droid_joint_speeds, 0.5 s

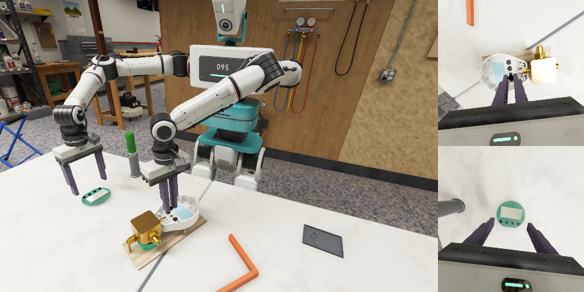R joints 88 47 -110 74 -85 69 -56, 536 -351 63, 0 1 -100, 99 -14 0, 92. L joints 98 -6 -130 56 -57 63 117, 536 -11 86, -1 0 -100, 91 -41 -1, 14. Torso joints 376. Base. Camera 933 280 540, -84 -30 -45, -36 93 4

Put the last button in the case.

[-0.03, -0.01, 0.00, -0.02, -0.01, -0.03, -0.01, 0.28, -0.09, 0.01, 0.05, -0.04, -0.10, 0.00, 0.01, 0.91, 0.016, 0.000, 0.000, 0.000]
